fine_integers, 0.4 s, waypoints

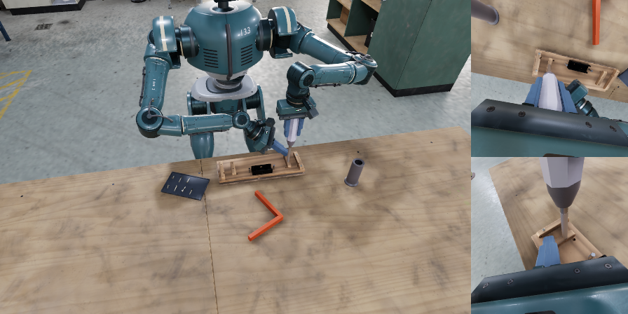R 377 164 53, 32 75 -58, 92 -39 0, 0. L 413 165 177, 0 0 -100, 0 -100 0, 29. Base. Camera 1138 -128 819, -70 10 -70, 16 99 -2
37731,16356,5347,-20086,-13371,-10391,0,41254,16536,17735,-31414,25,34,2920,0,0,0

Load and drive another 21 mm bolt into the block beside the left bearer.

37782,16350,5213,-20125,-13385,-10368,0,41134,16494,19818,-31437,14,123,33,1,26,1
